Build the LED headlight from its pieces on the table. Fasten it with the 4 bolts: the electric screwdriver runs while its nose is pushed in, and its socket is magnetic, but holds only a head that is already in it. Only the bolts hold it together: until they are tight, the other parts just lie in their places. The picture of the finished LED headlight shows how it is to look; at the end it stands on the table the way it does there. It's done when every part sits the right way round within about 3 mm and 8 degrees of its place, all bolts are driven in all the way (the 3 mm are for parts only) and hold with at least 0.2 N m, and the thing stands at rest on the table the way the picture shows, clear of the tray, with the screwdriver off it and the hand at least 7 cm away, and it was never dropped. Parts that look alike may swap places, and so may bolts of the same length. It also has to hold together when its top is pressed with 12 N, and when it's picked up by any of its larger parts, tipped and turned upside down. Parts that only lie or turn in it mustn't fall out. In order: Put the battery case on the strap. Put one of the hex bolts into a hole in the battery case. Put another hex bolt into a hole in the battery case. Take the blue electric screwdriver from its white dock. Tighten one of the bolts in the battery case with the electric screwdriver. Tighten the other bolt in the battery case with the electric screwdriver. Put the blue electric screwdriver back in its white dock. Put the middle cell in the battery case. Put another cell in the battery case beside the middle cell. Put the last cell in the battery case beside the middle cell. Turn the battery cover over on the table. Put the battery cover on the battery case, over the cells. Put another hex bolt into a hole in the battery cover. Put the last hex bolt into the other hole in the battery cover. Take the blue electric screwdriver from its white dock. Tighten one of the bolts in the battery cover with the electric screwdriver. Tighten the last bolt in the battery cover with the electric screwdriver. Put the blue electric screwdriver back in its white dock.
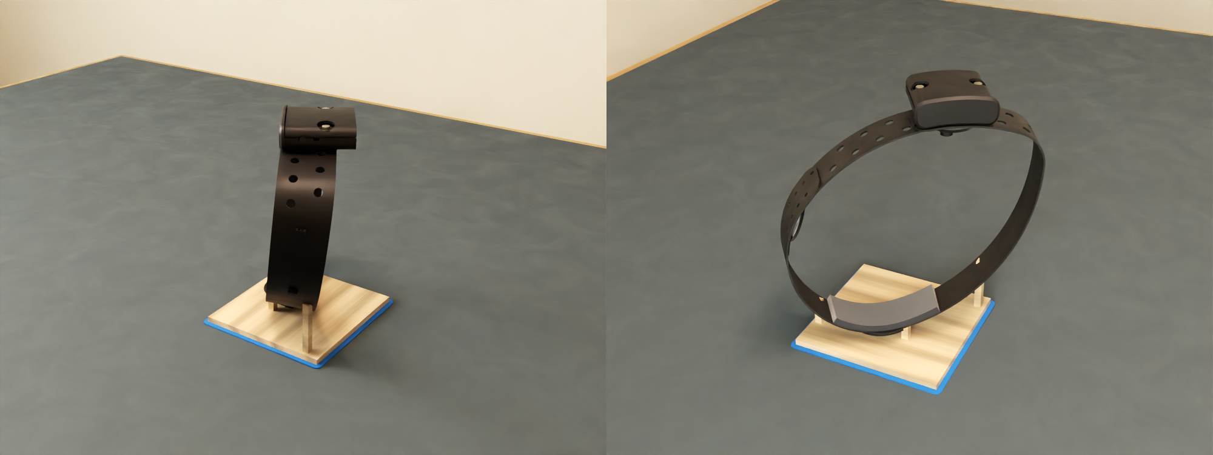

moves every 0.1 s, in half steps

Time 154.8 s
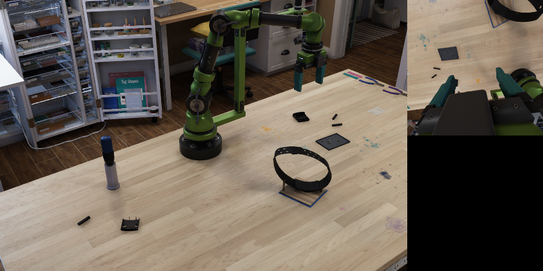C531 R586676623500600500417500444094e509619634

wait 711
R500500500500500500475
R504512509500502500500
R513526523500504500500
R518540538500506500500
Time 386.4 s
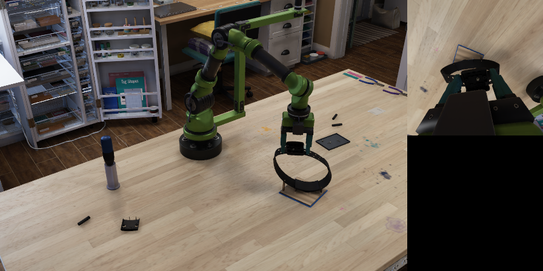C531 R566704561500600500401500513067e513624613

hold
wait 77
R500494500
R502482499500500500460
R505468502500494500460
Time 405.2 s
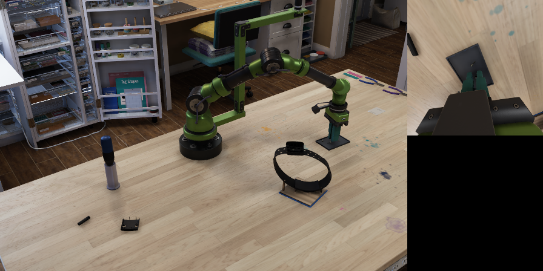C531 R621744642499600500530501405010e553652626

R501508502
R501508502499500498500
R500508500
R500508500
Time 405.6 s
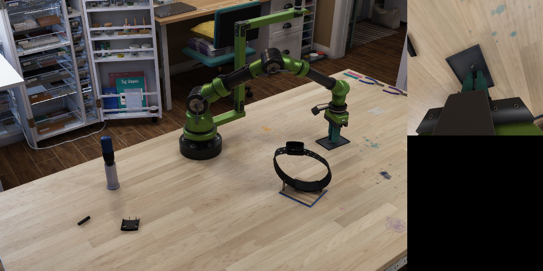C531 R621745642500600500531500405010e553652626

R500510500
R502508499
R502506499
R500504500
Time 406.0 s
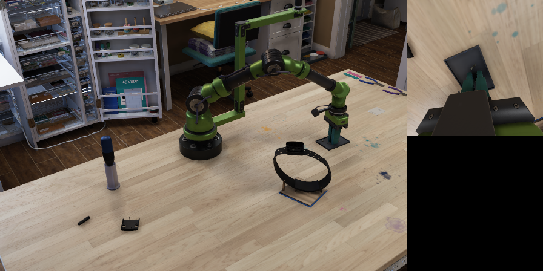C531 R621747642500600500531500405010e554653626

R500504500
R500504500
R500504500
R500500500
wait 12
R500500500500500500489
hold
hold
hold
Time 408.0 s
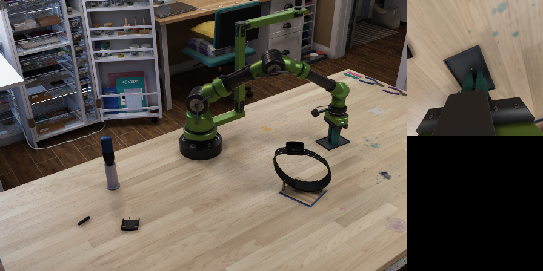C531 R621747642500600500531500405010e554653626

hold
hold
hold
R500492500
R500484500
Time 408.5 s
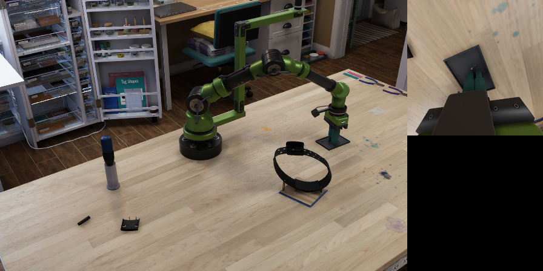C531 R621747642500600500531500405006e554653626

R500480500
R498482501
R498488501
hold
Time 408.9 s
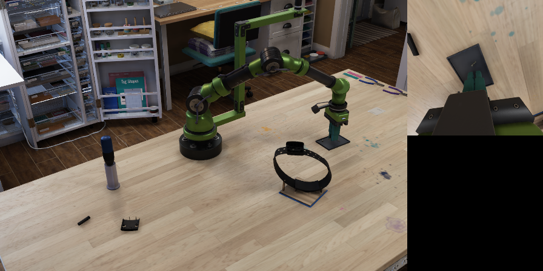C531 R621743642500600500531500405006e552651626

hold
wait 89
R500498500
R493490495505498497500
R482480486510496493500
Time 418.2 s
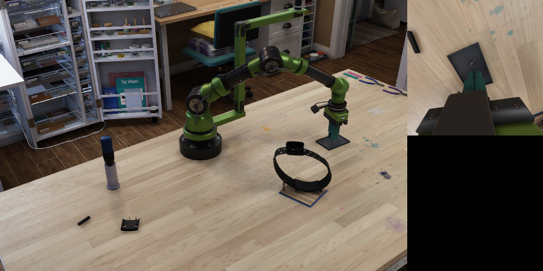C531 R619741641502600503532502405006e551650625

R474470477517494490500
R466460472523490487500
R460450464525488483500
R458442458526488481500
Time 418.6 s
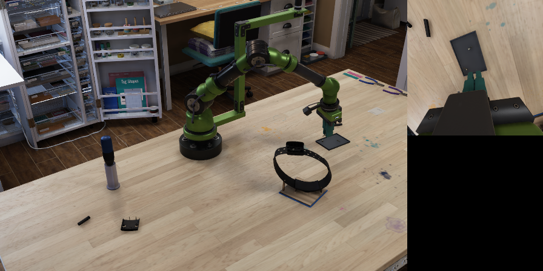C531 R612732634513597520540513409006e539640613

R458438454526488481500
R458434454524486482500
R461430450522486481500
R461428448520486482500
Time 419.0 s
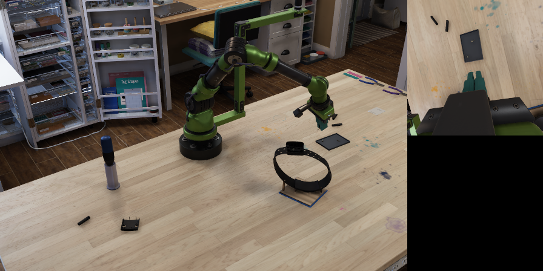C531 R603717624524589538551521417006e521633601

R462430445520484482500
R463430442520484482500
R463430442520484482500
R462430445520484482500
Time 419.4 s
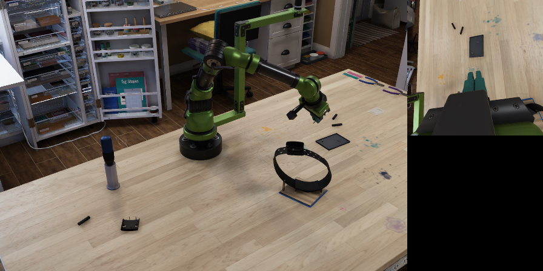C531 R595701612531578553564524427006e505632593

R463434442519482480500e446522457
R463438438519480480500
R463444431521480479500
R461452428522478476500
